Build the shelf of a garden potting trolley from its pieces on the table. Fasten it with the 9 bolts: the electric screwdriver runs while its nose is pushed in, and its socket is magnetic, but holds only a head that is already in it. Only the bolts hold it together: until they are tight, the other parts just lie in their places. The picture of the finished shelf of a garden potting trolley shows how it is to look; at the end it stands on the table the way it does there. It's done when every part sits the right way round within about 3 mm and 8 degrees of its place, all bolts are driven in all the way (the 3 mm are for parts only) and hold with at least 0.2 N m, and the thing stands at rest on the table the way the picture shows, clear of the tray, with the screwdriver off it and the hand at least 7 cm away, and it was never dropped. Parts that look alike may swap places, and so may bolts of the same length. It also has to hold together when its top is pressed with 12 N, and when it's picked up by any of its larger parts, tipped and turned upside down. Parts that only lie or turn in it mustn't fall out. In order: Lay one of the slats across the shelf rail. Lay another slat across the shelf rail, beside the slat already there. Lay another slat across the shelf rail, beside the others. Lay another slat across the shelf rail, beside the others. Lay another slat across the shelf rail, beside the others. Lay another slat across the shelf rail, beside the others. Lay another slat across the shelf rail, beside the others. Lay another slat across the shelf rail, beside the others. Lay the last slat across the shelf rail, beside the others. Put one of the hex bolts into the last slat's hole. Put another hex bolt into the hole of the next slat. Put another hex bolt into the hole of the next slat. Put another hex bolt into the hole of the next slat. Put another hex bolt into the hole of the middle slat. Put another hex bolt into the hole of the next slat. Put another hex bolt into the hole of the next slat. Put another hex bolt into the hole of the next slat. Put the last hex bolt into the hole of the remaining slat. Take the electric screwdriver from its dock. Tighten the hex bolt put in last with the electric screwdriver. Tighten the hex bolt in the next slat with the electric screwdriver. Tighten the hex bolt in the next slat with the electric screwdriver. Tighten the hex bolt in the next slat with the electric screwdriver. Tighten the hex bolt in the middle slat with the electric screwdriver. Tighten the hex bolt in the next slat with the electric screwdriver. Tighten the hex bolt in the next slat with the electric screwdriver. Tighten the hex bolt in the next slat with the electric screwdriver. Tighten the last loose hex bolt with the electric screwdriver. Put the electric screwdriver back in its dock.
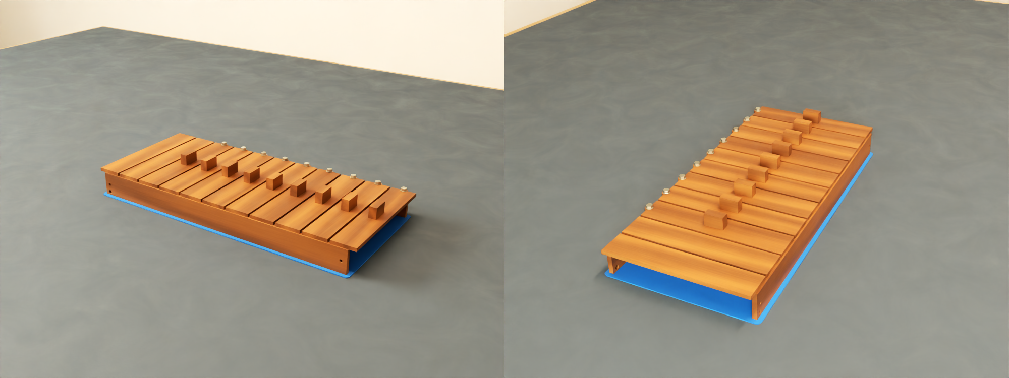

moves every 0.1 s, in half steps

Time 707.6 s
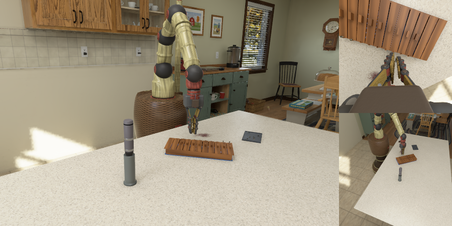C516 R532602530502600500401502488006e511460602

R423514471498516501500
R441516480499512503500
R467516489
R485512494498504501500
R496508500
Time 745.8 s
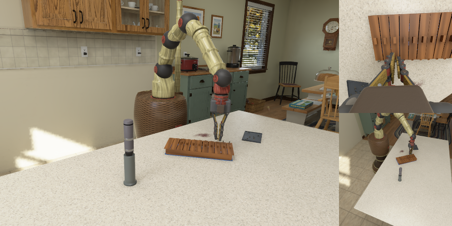C516 R564605519500600499402500518004e528471594

R500500504
R499500503
R499500503
R499502503
R499502503
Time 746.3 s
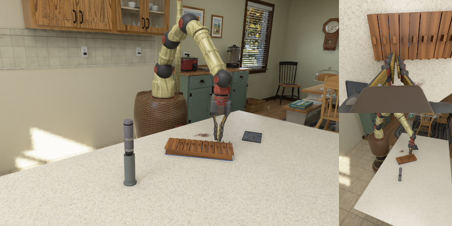C516 R564606520499600500402499518004e529471593

hold
R499500503
R499500503
R499500503
hold
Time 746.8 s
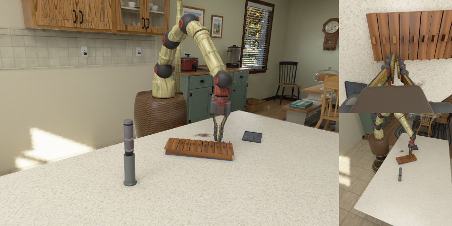C516 R564607520499600500402499518004e529472593

R499498503
hold
R499500503
R498500501
R498500501
R498500501
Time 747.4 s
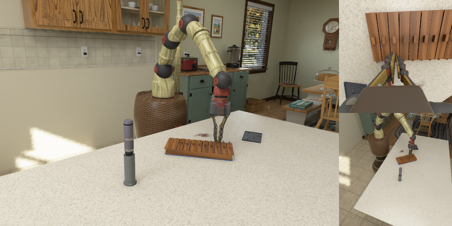C516 R564608520499600500402499518004e529472593

hold
R499500503
R499500503
hold
R499502503
hold
R499496503
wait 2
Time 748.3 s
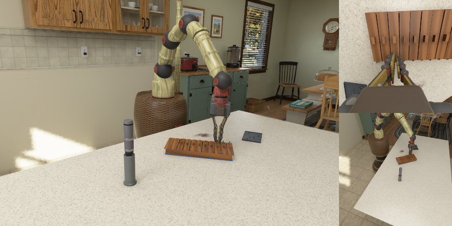C516 R564608520499600500402499518004e529472593

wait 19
R498498501500500500505
hold
hold
hold
hold
